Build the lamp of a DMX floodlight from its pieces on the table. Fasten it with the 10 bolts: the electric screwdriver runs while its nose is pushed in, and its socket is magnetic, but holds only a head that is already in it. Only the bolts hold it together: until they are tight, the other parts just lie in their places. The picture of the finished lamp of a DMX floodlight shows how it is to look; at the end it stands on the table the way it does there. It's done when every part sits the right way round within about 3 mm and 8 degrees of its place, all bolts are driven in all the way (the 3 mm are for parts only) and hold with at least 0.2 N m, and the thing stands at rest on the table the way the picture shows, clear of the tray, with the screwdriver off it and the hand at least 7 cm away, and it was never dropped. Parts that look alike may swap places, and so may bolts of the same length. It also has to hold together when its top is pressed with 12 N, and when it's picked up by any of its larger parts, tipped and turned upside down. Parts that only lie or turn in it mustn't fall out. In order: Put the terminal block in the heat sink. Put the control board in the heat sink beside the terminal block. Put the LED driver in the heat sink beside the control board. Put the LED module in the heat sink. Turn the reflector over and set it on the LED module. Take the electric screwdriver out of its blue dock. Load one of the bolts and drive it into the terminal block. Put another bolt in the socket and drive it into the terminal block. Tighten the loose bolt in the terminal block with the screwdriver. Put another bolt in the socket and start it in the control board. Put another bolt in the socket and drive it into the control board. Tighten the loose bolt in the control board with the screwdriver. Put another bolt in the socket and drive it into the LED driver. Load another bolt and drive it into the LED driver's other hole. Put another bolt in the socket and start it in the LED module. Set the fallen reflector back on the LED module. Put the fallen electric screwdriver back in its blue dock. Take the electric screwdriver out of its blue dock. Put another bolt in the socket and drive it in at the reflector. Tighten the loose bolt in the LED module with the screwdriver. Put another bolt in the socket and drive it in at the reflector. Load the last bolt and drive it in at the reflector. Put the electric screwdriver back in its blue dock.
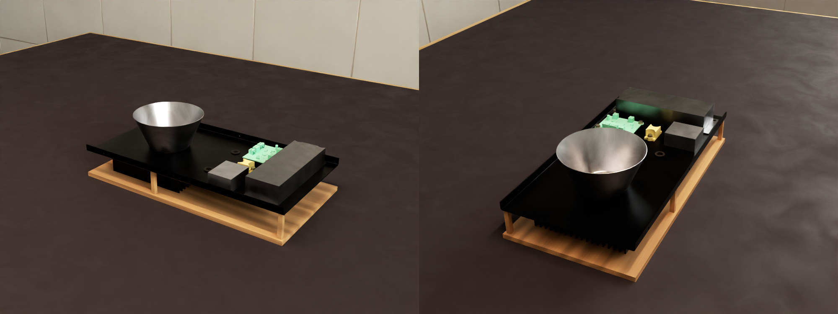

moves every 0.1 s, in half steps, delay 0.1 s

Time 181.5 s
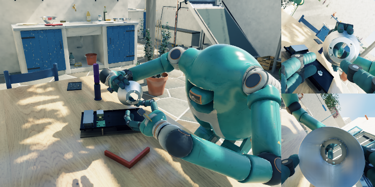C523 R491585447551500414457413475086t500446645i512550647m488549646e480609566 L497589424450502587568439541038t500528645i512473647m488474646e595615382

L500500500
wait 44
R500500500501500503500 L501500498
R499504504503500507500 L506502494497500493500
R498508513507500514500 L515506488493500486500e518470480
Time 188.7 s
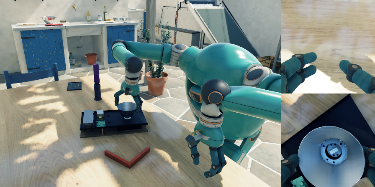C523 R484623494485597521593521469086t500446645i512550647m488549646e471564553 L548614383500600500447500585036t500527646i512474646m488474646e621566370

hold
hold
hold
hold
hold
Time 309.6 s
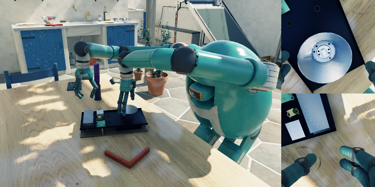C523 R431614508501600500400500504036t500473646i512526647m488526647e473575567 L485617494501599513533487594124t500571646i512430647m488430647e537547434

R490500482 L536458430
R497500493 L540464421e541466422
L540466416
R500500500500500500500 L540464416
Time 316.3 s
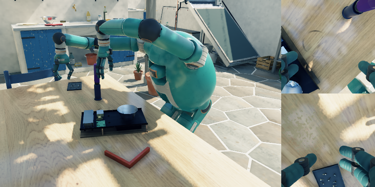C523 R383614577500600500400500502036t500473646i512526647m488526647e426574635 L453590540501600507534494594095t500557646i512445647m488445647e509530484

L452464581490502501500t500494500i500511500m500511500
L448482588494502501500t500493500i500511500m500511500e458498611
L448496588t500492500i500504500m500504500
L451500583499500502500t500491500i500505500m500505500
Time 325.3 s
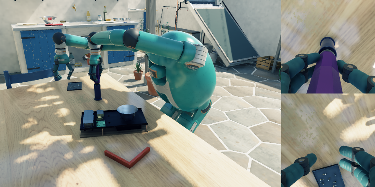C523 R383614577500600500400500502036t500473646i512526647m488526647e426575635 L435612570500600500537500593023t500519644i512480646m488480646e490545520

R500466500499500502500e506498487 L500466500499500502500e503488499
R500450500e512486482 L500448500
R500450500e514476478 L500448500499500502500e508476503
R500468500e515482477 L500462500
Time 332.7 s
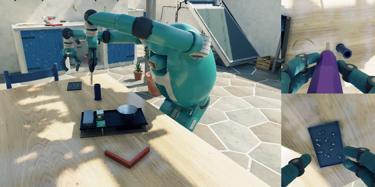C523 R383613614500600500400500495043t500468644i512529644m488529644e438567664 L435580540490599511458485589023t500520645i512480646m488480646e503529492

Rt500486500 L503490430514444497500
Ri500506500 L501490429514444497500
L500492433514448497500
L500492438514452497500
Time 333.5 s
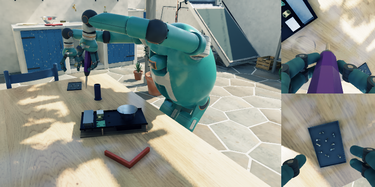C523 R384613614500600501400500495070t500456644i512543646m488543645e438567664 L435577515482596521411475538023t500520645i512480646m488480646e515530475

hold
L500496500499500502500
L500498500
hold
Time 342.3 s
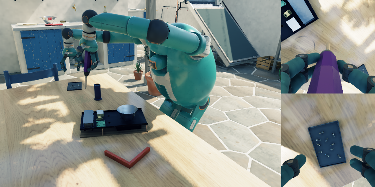C523 R383613614500600501400500495070t500456644i512543646m488543645e438567664 L435577514481596521410475535023t500520645i512480646m488480646e515530474

R499512502499484502500t500512486i500489486m500489486
R499524504498468503500t500510489i500490491m500490491
R498534503497454505500t500507493i500490497m500490497
R499540504498446506500t500503498i500488499m500488499
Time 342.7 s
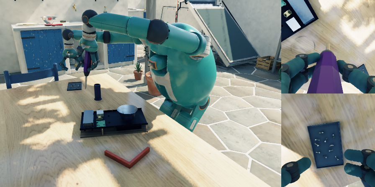C523 R383615615499600499402499482045t500468632i512530631m488530631e439567665 L435577514481596521410475535023t500520645i512480646m488480646e515530474

R499542504500440507500t500503500i500488500m500488500
R497546505499438509500t500505501i500495500m500495500
R497546505499438509500t500510500i500495500m500495500e511506517
R498546503500438507500t500502499i500499499m500499499
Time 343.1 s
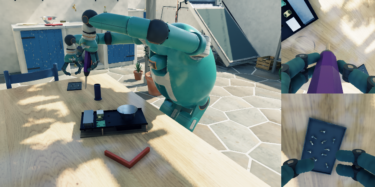C523 R383625615494600497418494443028t500473630i512518631m488518631e441570668 L435577514481596521410475535023t500520645i512480646m488480646e515530474

R498544503502438508500t500504497i500494498m500495498
R499546504502442508500t500508495i500490496m500490496
R499542504502450508500t500515493i500486494m500487494
R499538502501464506500t500514494i500488494m500488495
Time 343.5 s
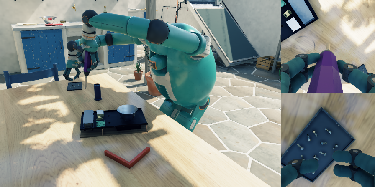C523 R382634616490599494452490413016t500480627i512513629m488513629e443572671 L435577514481596521410475535023t500520645i512480646m488480646e515530474

R499530502499480504500t500509497i500494497m500493497
R499516502501492503500t500496506i500509505m500509505
R500504500m500511506
Rt500494506
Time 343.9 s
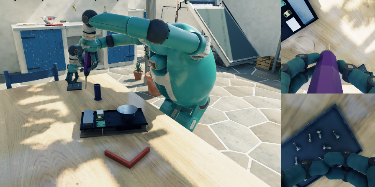C523 R382641617488599492468489406000t500492622i512503624m488503625e444575672 L435577514481596521410475535023t500520645i512480646m488480646e515530474

Rm500504502
Ri500502501
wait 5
R502502501
R504514501500498500500
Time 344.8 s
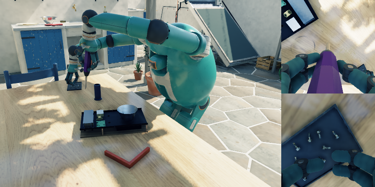C523 R382641616488599493468489406011t500486630i512513630m488513630e443575671 L435577514481596521410475535023t500520645i512480646m488480646e515530474

R508524498
R507528497500498500500
R501522498
hold
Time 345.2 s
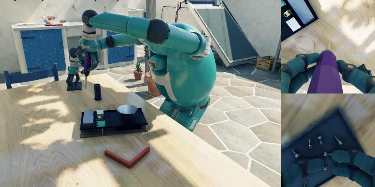C523 R383644616488599493469490405011t500486630i512513630m488513630e444577671 L435577514481596521410475535023t500520645i512480646m488480646e515530474

hold
Rt500505500i500495500m500495500
hold
Rt500505500i500495500m500495500
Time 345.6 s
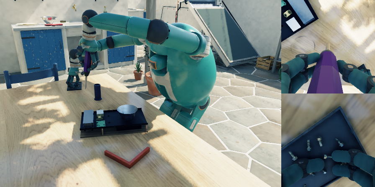C523 R383646616488599493470489405009t500487629i512513631m488513630e444577671 L435577514481596521410475535023t500520645i512480646m488480646e515530474

Rt500504500i500495500m500495500 Lt500485495
Ri500495500m500495500
Rt500503500
Rt500500499i500499499m500500499
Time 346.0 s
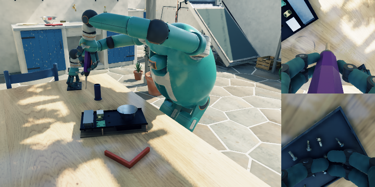C523 R383646616488599493470489405000t500492629i512507631m488507631e444577671 L435577514481596521410475535023t500520645i512480646m488480646e515530474

Rt500503498i500497498m500498498 Lt500486494m500511496
Rt500503498m500497498 Lt500486495
R500494500m500497499 Lt500487495i500512496
R500488500t500502499m500498500 Lm500510497
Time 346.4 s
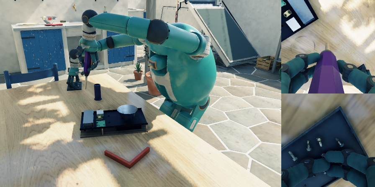C523 R383646616488599493470489405000t500494628i512504629m488504629e444577671 L435577514481596521410475535023t500520645i512480646m488480646e515530474

R500486500
R501488498
R501492498
R500496500
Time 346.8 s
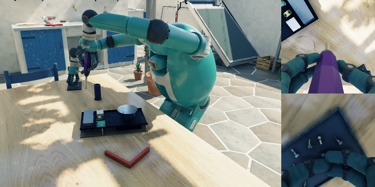C523 R383644616488599493470489405000t500494628i512504630m488504630e444576672 L435577514481596521410475535023t500520645i512480646m488480646e515530474

hold
hold
Li500511496
Lt500488495
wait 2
Lt500487495i500512496
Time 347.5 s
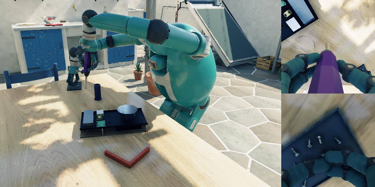C523 R383643616488599493470489405000t500494628i512504630m488504630e444576672 L435577514481596521410475535023t500520645i512479646m488480646e515530474

Lt500486495
Lm500511496
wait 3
R500490500 L502498504499500502500
R501476498 L506500509496500502500
R506458483492508495500 L510500514494498506500
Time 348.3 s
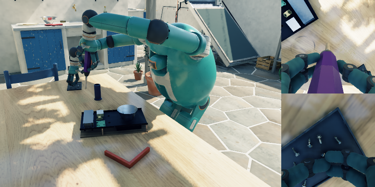C523 R383643616488599493470489405000t500494628i512504630m488504630e444576672 L435577514481596521410475535023t500520645i512480646m488480646e515530474

R518448462483518486500 L510500514494498506500
R528448439475528476500 L506498509
R535458425468536469500 L502498504499500502500
R536464419466540464500e490512482
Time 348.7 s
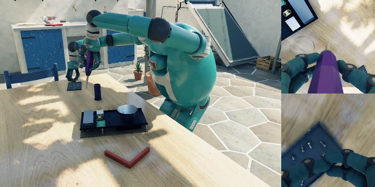C523 R387633608496598483457483411000t500494628i512504630m488504630e443574671 L437577517478596517410473535023t500520645i512480646m488480646e516529474

R540466416467538462500
R539466415470536459500
R539472415471536457500
R539480415473536454500
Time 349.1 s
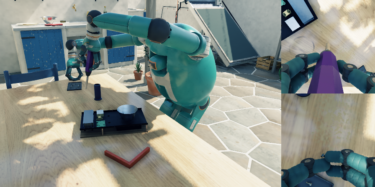C523 R395625590514590459429480432000t500494628i512504630m488504630e441577666 L437578517477596517410472535023t500520645i512480646m488480646e516529473

R540486414474532452500
R541488412475530450500
R541492412479528448500
R541494412480526446500e502542461
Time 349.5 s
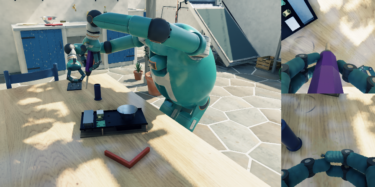C523 R403621573529575440412496452000t500494628i512504630m488504630e440586659 L437578517477596517410473535023t500520645i512480646m488480646e516529473

R542496410481524445500
R542500410482520443500
R542502410482518443500t500502499m500498499
R543504409485516442500
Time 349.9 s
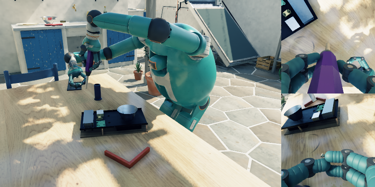C523 R414619552544548424411532468000t500494628i512504629m488504630e441596649 L437578517477596517410473535023t500520645i512480646m488480646e516529473

R544504407486512441500
R542504410485508442500
R537504417487506446500
R530504436491504458500
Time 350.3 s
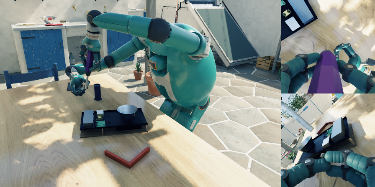C523 R423619532551518416429564471000t500495628i512504629m488503630e445607635 L437578517477596517410473535023t500520645i512480646m488480646e516529473

R520502458494502472500
R510500478497500486500e503504481
R504500491499500494500
hold
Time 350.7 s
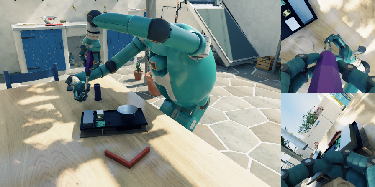C523 R428619522553502415446578468000t500495628i512504629m488503630e449611626 L437578517477596517410473535023t500520645i512480646m488480646e516529473

hold
hold
hold
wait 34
L500498500500504500500
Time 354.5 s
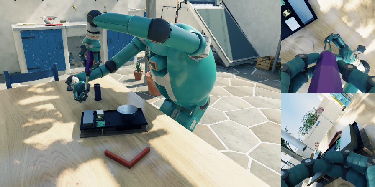C523 R428620521552502415446578468000t500495628i512504629m488503630e448611626 L437578517477596517410473535023t500520645i512480646m488480646e516529473

L500500500497508501500
L499504502496514502500
L498506503495522504500
L499506504495522504500e499500502
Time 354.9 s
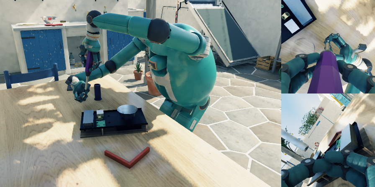C523 R428620521552502415446578468000t500495628i512504629m488503630e448611626 L436578517477596517414472542023t500520645i512480646m488480646e516530473

L501504503495518504500
hold
L500502500500504500500
hold
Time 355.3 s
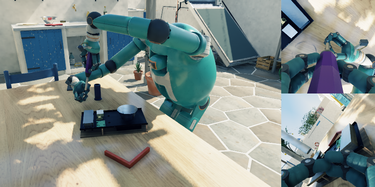C523 R428620521552502415446578468000t500495628i512504629m488503630e449611625 L436580517477596517419472552023t500520645i512480646m488480646e516530473

hold
L502496501
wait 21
Lm500510497
hold
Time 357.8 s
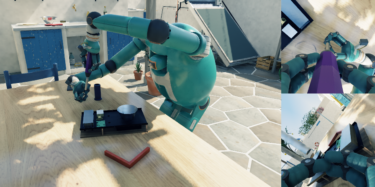C523 R428620521552502415446578468000t500495628i512504629m488503630e449611626 L436579517477596517420472552023t500520645i512480646m488480646e516530473

hold
hold
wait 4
L497504498
L494512494t500487495
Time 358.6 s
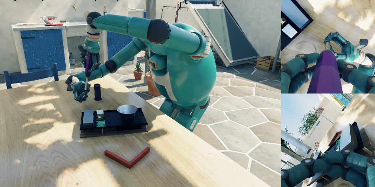C523 R428620521552502415446578468000t500495628i512504629m488503630e449611626 L436579517477596517420472552023t500519645i512479646m488480646e516530473

L494518494
L495516497
L497512501
L498506499
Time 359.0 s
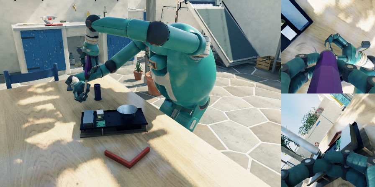C523 R428620521552502415446578468000t500495628i512504629m488503630e449611626 L435582516478596517420472552023t500520645i512479646m488480646e515532473

L500502500
Rt500502499
hold
L500498500
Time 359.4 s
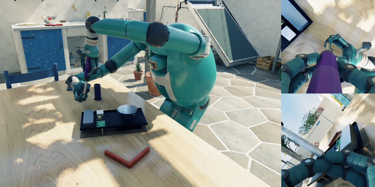C523 R428620521552502415446578468000t500495628i512504629m488503630e449611626 L435584516477596517420472552023t500519645i512479646m488480646e515533473

L499498502
R500498500
R501498503502500504500 L499498502
R501498503506500509500
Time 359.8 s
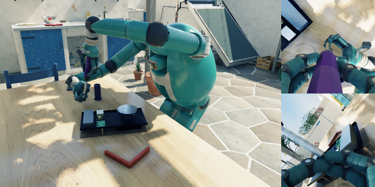C523 R428620521552502415446578469000t500495628i512504630m488503630e449611626 L435584517477596517420472552023t500519645i512479646m488480646e515533474

R499498502512500515500i500498499
R499498502516500520500 L500500500
R498496503517500521500
R498498503516500520500
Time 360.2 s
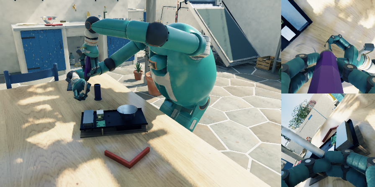C523 R428620522551516416436573475000t500495628i512504630m488503630e446608628 L434584517477596517420472552023t500520645i512479646m488480646e515533474

R499498502510502514500 L502494501
Rt500502499 L503488499
R500500500502500501500 L504482498
L504478498
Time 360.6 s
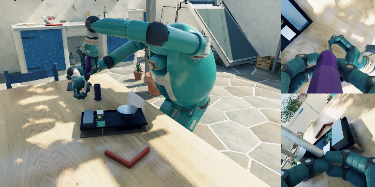C523 R428619522549525416431569480000t500495629i512504630m488503630e444605631 L435583517478596517420472552023t500520645i512479646m488480646e515532474

L507478500
L509484504
Rt500502499m500498499 L508490505
hold
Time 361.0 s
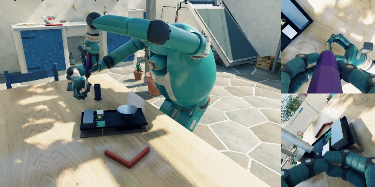C523 R427620522549526417431569481000t500495628i512503629m488503630e444604631 L436580517477596517420472552023t500519645i512479646m488480646e516531473

hold
hold
hold
hold
hold
